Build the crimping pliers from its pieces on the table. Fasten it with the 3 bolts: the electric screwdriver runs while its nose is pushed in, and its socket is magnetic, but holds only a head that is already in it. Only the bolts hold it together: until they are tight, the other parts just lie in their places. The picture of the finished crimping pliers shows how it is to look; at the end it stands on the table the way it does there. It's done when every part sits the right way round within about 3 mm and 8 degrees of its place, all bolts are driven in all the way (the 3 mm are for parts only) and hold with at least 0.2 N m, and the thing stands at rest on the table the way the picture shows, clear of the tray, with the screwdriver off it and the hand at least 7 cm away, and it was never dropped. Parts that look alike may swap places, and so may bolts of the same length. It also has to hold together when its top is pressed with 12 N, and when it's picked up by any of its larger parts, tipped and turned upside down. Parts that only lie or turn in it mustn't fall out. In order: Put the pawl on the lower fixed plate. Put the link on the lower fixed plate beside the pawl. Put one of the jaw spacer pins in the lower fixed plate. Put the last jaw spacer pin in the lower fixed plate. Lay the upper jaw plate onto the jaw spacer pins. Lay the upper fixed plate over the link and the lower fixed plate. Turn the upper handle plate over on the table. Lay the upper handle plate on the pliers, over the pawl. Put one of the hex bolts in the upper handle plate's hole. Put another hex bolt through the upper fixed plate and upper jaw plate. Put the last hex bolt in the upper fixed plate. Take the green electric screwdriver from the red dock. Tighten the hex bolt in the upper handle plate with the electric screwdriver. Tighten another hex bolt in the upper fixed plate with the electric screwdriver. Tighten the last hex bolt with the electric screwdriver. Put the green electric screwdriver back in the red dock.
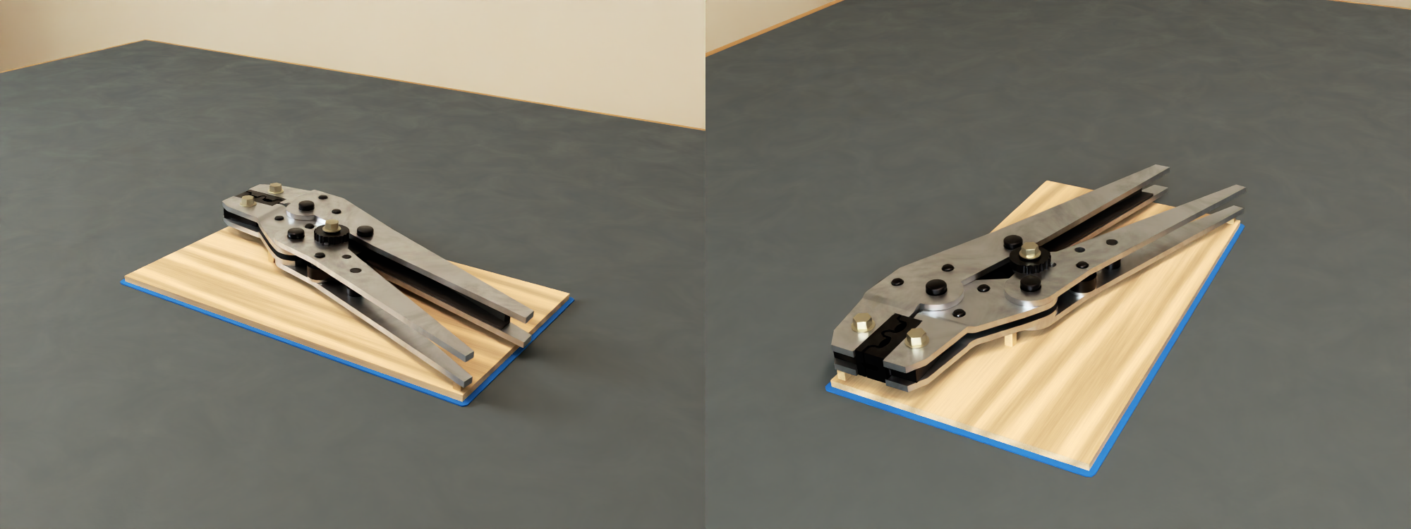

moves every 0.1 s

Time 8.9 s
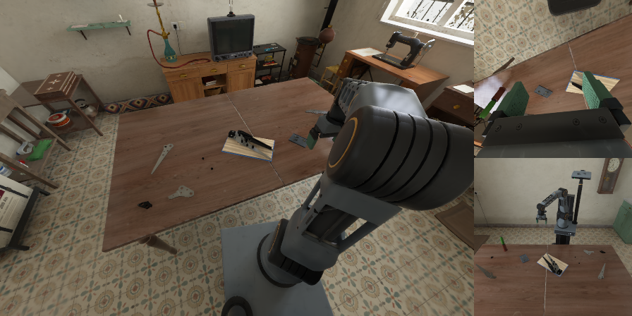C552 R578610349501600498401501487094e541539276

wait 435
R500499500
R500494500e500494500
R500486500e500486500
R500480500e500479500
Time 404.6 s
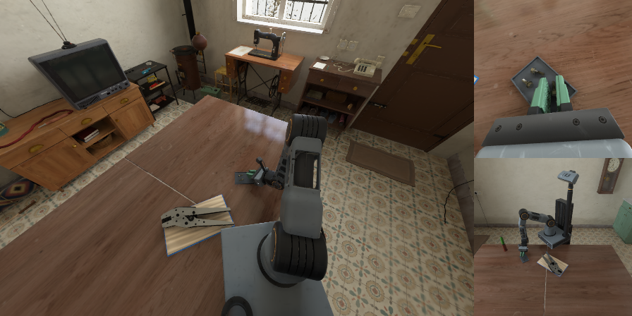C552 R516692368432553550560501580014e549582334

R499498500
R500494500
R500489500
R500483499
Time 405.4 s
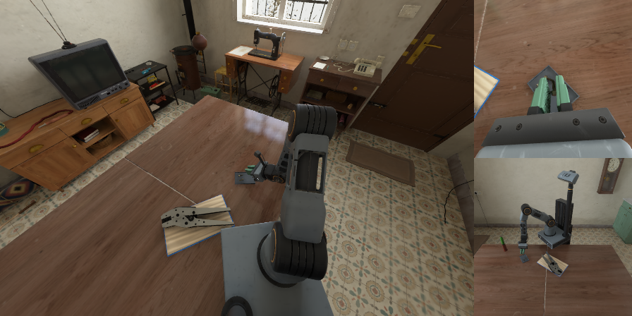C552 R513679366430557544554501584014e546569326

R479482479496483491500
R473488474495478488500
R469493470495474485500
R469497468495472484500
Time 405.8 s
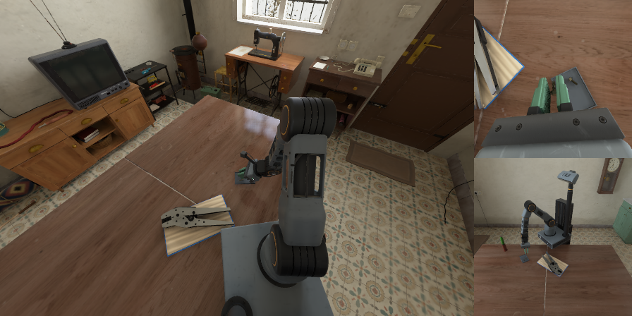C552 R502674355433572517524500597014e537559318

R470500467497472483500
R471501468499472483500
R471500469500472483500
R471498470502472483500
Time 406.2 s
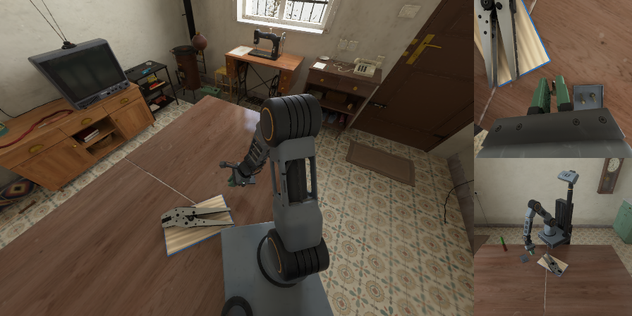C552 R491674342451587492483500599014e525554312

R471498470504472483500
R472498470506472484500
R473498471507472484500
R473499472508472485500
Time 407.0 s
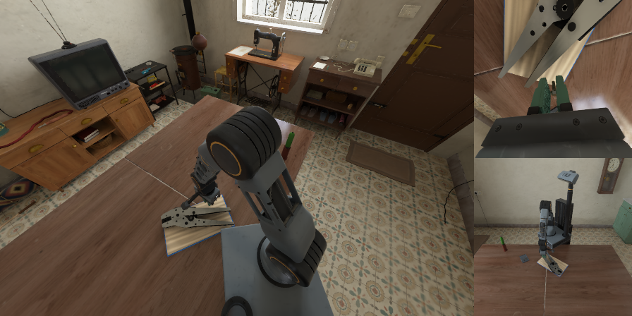C552 R466673320499600499417500555014e503551293

R469496472515473492500
R469496473515473494500
R469499475515473495500
R471502479514476496500
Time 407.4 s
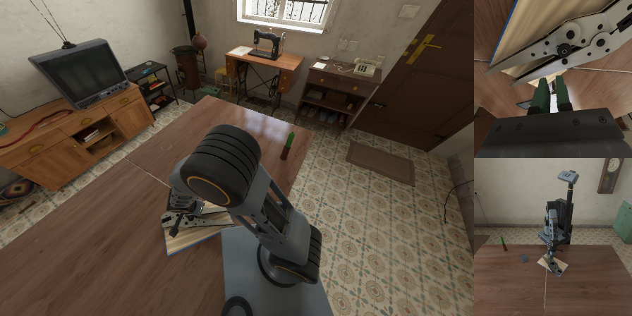C552 R454672311504598519403499524014e494552282

R476505483512480498500
R483509488509485499500
R489513492506489499500
R494515496504494500500
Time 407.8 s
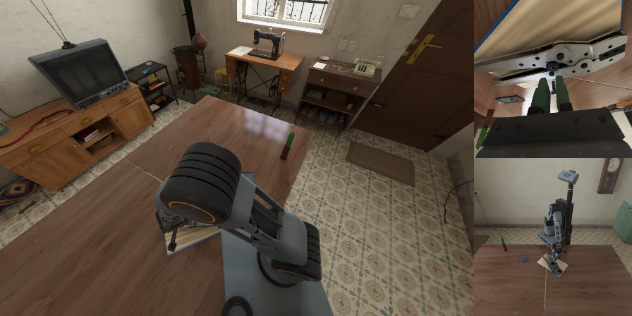C552 R446676305500594534400501499014e488555277

R497514498
R499512499
R500509500
R501505501
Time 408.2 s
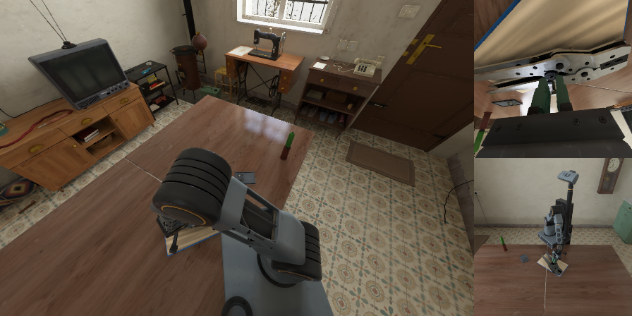C552 R445681305499594535400500498014e484559277

hold
hold
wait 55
R501501499
R501503498499500501500
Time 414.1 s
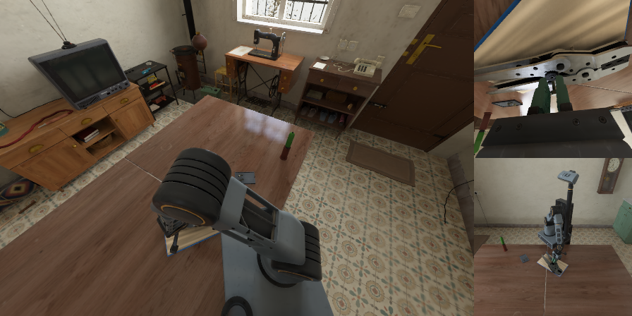C552 R446681305499594535400500499014e483559277

R502504497499500502500
R501504498
R501502498500500501500
R500502499
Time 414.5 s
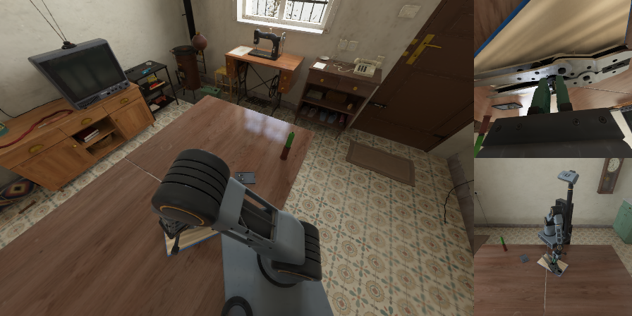C552 R446682304497594534400498499014e483559277

hold
R500502500
R500502500
R500502500
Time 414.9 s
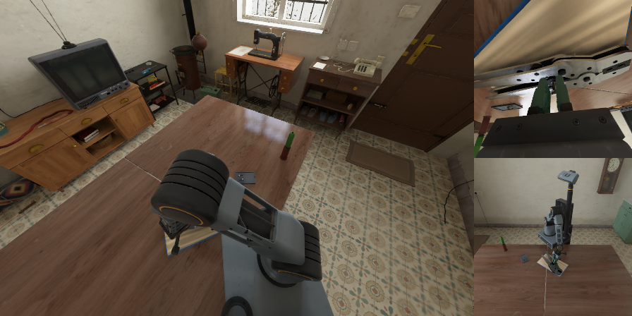C552 R446683304497594534400498498014e482560277

R500502500
R500502500
R500502500
R500503500
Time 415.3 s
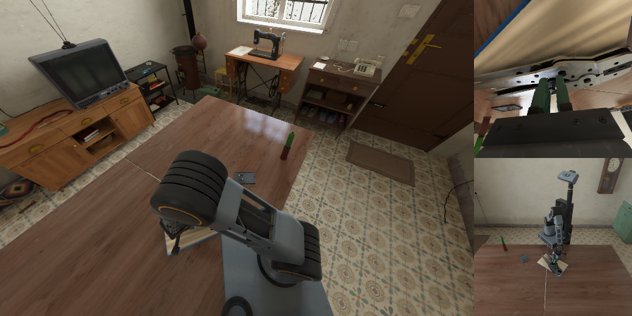C552 R446684304497594534400498499014e482561278

R500505500
R500505500
hold
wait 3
R500500500500500500515
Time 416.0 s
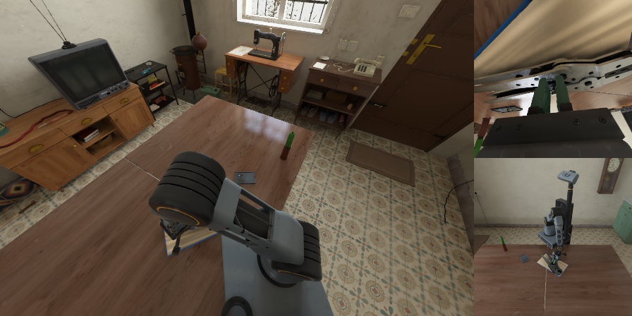C552 R446685304497594534400498499014e481562278

R500500500500500500506
hold
hold
hold
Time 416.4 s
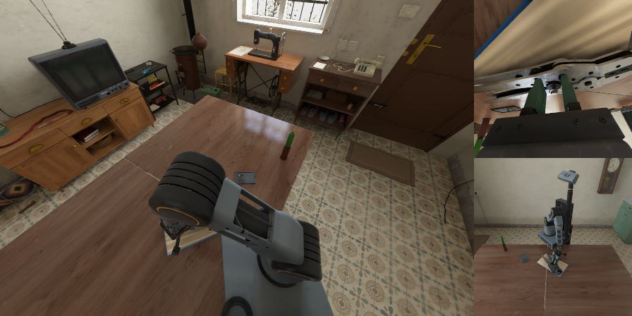C552 R446685304497594534400498499027e481562278

hold
hold
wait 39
R500499500
R500497500
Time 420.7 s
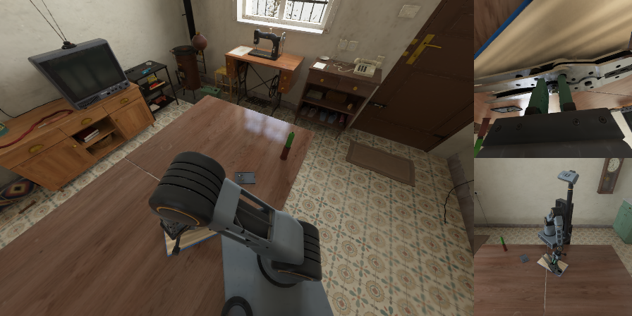C552 R446685304497594534400498499020e481562278

R501492500
R502487501499501500500
R506484504497503500500
R512484509494505500504
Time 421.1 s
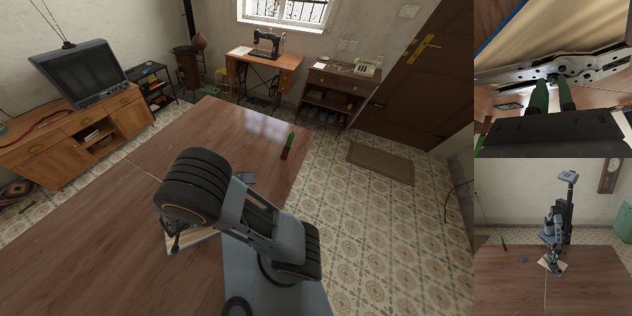C552 R447681304498594533400498500020e485558278

R519486514490509501500
R525488519487512502500
R531492524484516503500
R536496528481518503500
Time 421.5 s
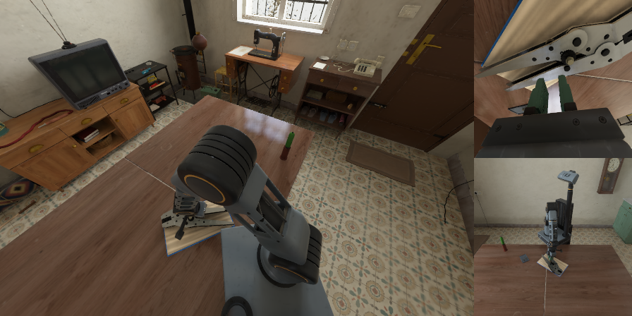C552 R455676310500598519401497514021e494553285

R539498531480519505500
R540499531480520506500
R539500532480520508500
R536500532481520510500
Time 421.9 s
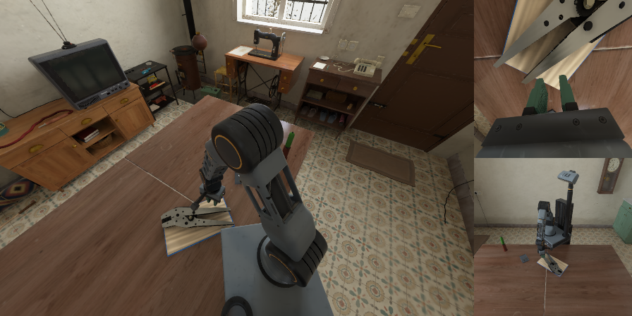C552 R472675323494599490410498543024e505553299

R535500533482520511500
R535501533483520512500
R536501533484520513500
R537500532485520515500
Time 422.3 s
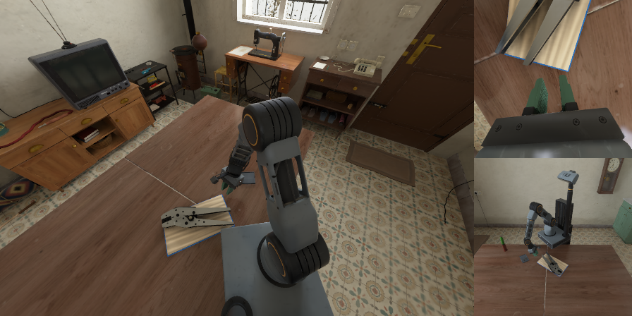C552 R489676338468589468429499570024e519557313

R538498533487520516500
R539497534488520516500
R537498535489520517500
R535499535490519517500
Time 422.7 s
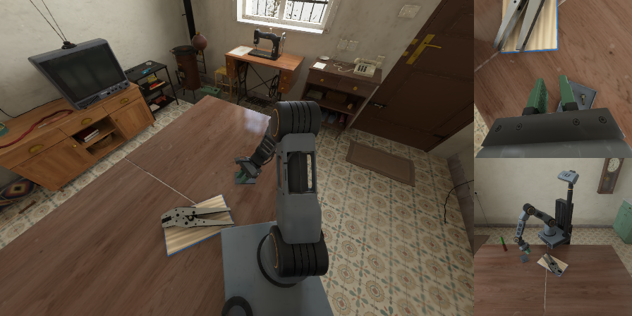C552 R505675351438572467453500588024e536566325

R530503530492517515500
R525507523494514513500
R518513516496510510500
R512518511498507506500
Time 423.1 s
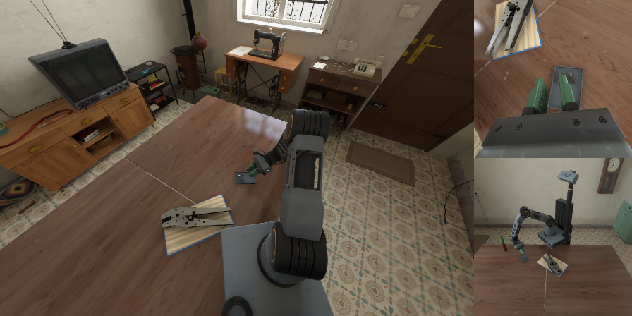C552 R515678361420555476472501596024e548577331

R505519507499504503500
R501518504
R500514502
R501510500
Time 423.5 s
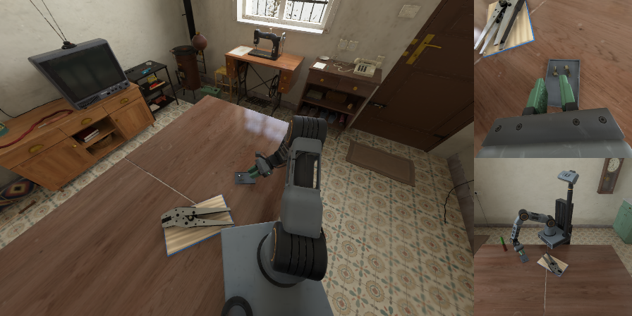C552 R517685363418552478475502597024e550584334

R501505500
hold
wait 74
R500500500500500500494
R499500499
